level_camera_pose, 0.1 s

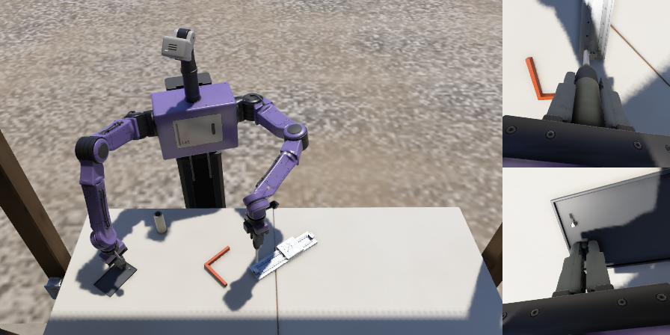R -557 1469 953, 6 99 8, -60 11 -80, 9. L 0 1283 935, 0 100 0, 49 0 -87, 29. Base. Camera 1486, -1 70 72, 100 2 0
R361867488506599508440511420009 L500821484500600500549500413029 B500500500

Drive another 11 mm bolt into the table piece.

R360866489500600507440506420009 L500821484500600500549500413000
